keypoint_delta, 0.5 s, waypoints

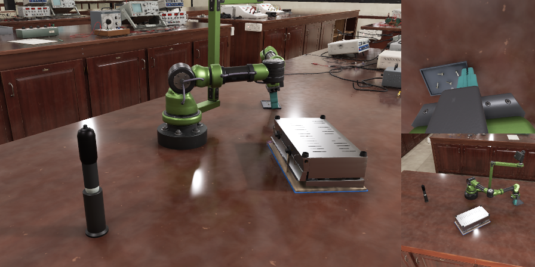R 320 462 1568, 18 98 0, -5 1 -100, 3. Camera 479, 0 35 94, 100 0 0

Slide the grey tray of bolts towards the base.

R511499454500500493500500502
